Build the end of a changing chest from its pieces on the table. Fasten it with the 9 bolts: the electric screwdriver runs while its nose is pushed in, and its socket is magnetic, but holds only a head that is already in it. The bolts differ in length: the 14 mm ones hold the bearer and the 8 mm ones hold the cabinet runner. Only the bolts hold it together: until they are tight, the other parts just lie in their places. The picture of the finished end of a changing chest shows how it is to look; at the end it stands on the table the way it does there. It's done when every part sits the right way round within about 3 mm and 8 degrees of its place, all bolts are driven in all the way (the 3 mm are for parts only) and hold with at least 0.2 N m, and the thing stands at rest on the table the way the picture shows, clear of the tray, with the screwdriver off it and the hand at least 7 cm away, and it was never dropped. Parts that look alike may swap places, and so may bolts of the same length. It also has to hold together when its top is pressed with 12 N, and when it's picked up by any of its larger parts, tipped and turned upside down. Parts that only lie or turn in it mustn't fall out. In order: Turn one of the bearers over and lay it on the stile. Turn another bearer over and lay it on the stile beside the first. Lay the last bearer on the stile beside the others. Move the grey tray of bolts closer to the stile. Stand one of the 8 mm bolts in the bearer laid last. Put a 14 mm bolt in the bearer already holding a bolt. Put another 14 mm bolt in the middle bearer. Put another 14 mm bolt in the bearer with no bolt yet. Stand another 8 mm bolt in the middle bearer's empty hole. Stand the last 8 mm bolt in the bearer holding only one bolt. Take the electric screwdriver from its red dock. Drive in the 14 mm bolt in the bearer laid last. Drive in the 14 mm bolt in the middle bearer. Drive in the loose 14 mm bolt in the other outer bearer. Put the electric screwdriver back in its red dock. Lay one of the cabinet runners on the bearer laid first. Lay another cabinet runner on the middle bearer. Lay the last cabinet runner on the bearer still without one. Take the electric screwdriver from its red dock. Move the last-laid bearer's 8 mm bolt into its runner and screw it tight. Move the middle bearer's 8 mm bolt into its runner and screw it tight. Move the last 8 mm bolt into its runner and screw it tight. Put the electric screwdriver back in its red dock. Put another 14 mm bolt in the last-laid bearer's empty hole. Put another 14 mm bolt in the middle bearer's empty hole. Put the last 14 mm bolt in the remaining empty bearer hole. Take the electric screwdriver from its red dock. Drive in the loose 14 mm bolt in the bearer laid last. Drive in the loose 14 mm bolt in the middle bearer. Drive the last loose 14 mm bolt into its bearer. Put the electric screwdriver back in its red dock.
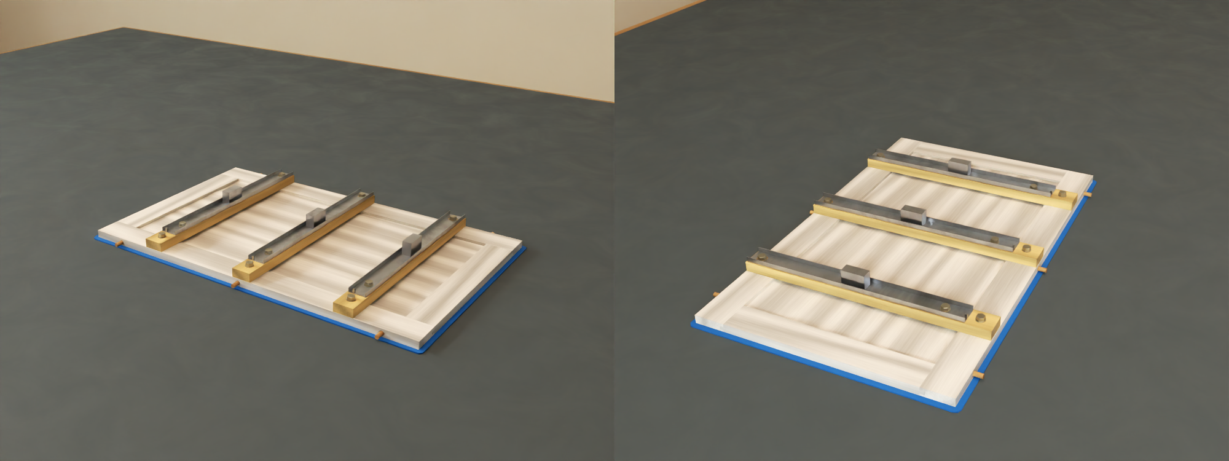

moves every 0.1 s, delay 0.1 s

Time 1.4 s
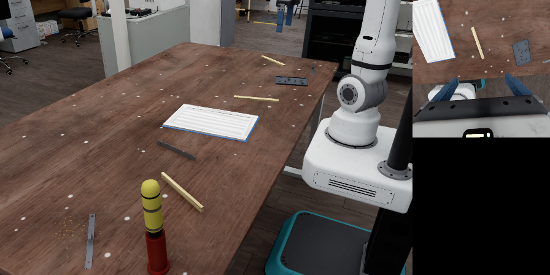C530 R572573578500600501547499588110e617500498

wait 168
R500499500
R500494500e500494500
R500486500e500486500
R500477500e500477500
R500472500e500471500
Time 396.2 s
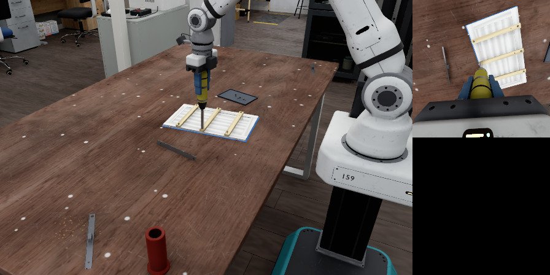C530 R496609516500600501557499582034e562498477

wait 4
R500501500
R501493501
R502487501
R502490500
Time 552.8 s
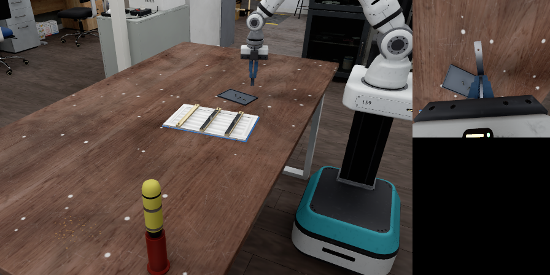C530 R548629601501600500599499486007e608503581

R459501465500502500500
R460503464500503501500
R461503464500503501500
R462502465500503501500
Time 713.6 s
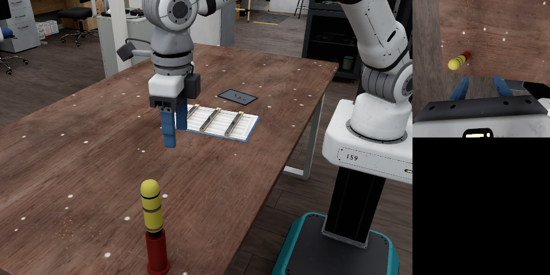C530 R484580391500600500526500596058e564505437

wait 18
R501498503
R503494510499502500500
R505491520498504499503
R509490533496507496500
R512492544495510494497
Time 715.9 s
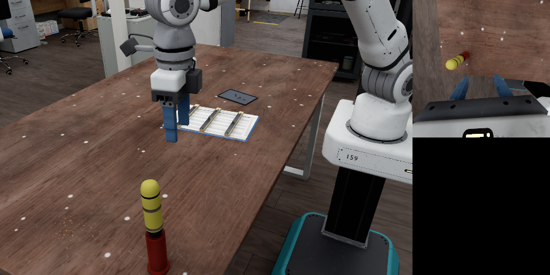C530 R485578395501600499529501596058e566503439

R513495551495512493500
R513497553495513493491
R512500554495513492500
R512502554495514493496
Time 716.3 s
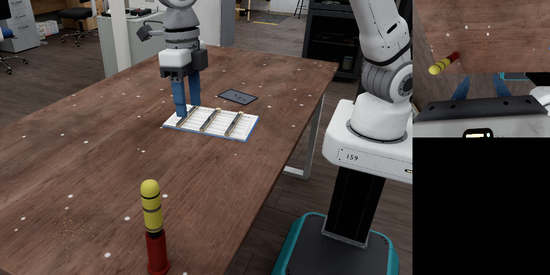C530 R490576414509599491544504590052e570496451

R512504552495515493500
R513505550494515494496
R513504549494515494500
R514503550494516494495
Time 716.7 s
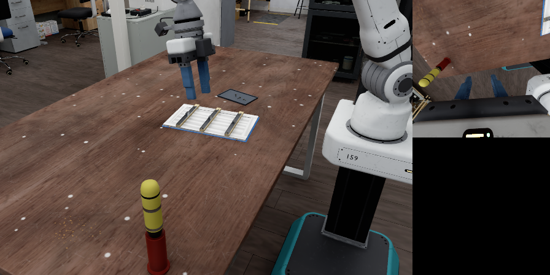C530 R495577436515597480562506578044e574492462

R515503550494517494500
R515506551493517495496
R514508552493518495500
R513508552493518496495
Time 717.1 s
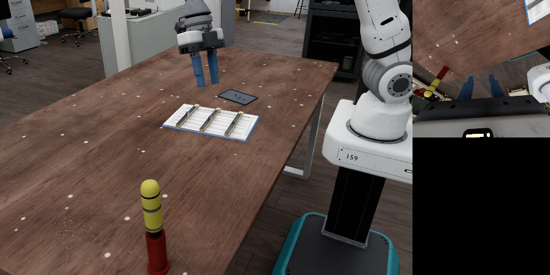C530 R501579456516593467579508561035e578490472

R513507552493518496500
R514505551493519496496
R513505551493519497500
R513507551493519497496
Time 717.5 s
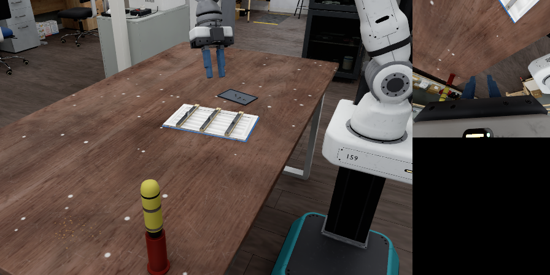C530 R506582478511588454592508537026e581489482

R513509551493519498500
R513511552493520498496
R513512551493520499500
R513513550493519499500
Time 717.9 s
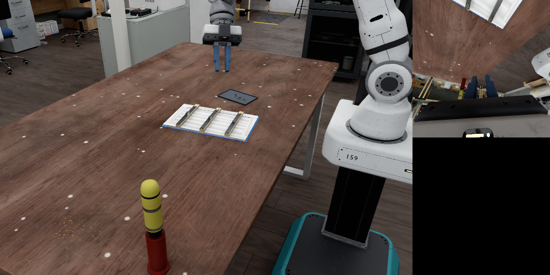C530 R512585499499582443599508510018e583491493

R513515548493519500500
R513516547493519500496
R514516547493518501500
R514516548493518501500
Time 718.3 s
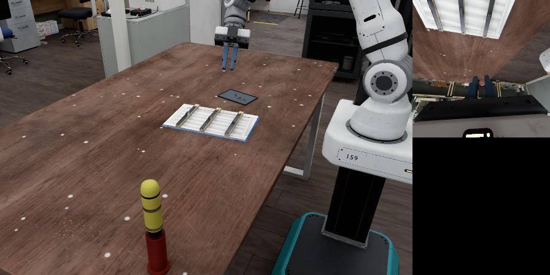C530 R516590517485577438599507485014e584494505

R513516548494518501500
R513518548494517502500
R512519548495516503500
R513522548495516502503
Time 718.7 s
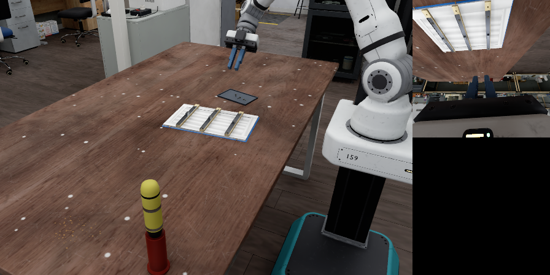C530 R523598539466569436590506457014e587499518

R512523548495516502500
R512525548495515503496
R512527548496514503500
R512529546496513503500
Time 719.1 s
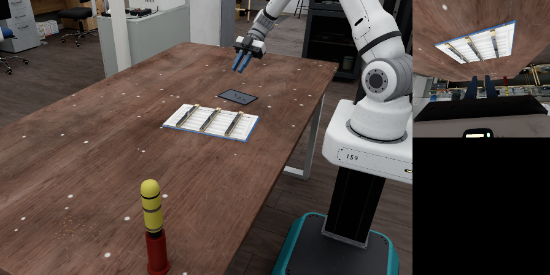C530 R528607559450563441579505438014e590508532

R511531543496513503500
R509535541496512503500
R507539536497510502500
R506542530497508502500
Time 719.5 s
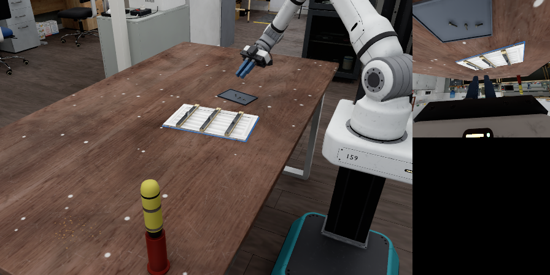C530 R532620577437557447566503425013e593521546

R504541521497506501500
R503537513497504500500
R501527506498502499500
R501518502499501500500
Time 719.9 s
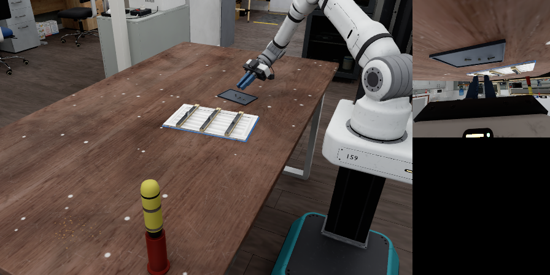C530 R534636587432553450559500420013e594537556

hold
hold
hold
R500500499
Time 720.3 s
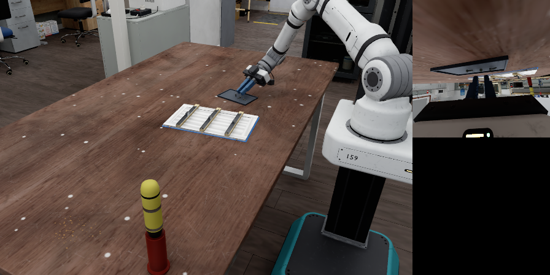C530 R535641587431553450559500419013e594540558

hold
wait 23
R499502499
R499505498
R499507499
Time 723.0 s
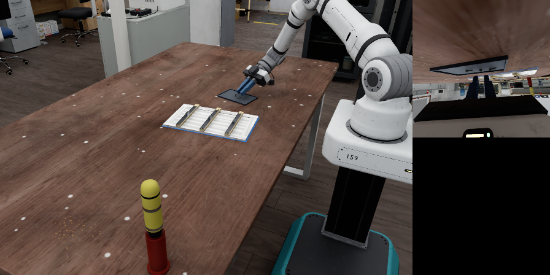C530 R535641587431553450559500419013e594540558

R500506500
R500505500
R500504500
R500503500
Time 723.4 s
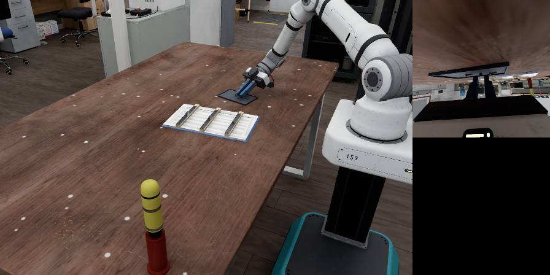C530 R534644587431553450559500419013e594542558

hold
hold
R500500500500500500496
hold
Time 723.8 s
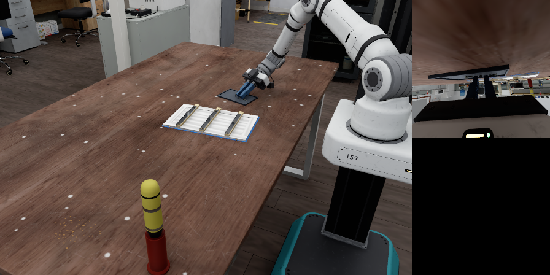C530 R534645587431553450559500419013e594543559

hold
R500500500500500500497
hold
hold
